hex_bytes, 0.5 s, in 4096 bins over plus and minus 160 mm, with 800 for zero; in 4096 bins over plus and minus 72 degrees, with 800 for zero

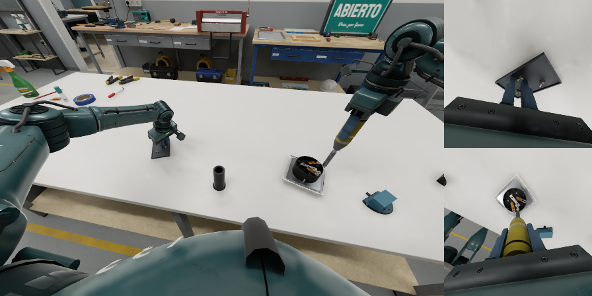R 343 274 334, 0 100 -1, 83 0 56, 37. L -265 502 523, -27 94 20, -62 -1 -79, 13. Base. Camera 520, 0 71 70, 100 0 0

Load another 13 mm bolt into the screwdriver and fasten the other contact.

7FF7FF7FC800800800FFF8037F97F7800800800FFF800800800
